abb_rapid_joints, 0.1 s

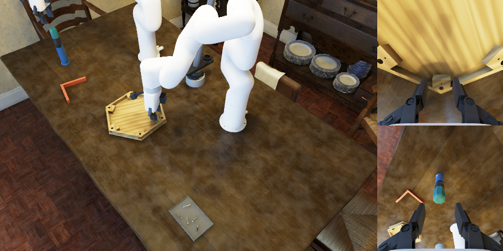R joints -7 -1 -27 108 0 72 18, 451 -603 285, 1 0 -100, -80 -60 0, 56. L joints 23 -2 19 151 2 31 -14, 326 87 63, 0 0 -100, -82 -57 0, 47. Camera 828 886 1084, -42 -48 -77, -75 66 0
T_ROB_R: MoveAbsJ [-7.4,-0.8,-27.4,108.3,-0.3,72.2,18.3], vmax, fine, tool0;
T_ROB_R: g_MoveTo 56.2;
T_ROB_L: MoveAbsJ [23.3,-2.5,19.3,151.1,1.5,31.2,-13.6], vmax, fine, tool0;
T_ROB_L: g_MoveTo 47.4;

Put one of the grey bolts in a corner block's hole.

T_ROB_L: MoveAbsJ [21.1,-8.4,17.7,150.7,2.1,37.7,-8.9], vmax, fine, tool0;
T_ROB_L: g_MoveTo 52.5;
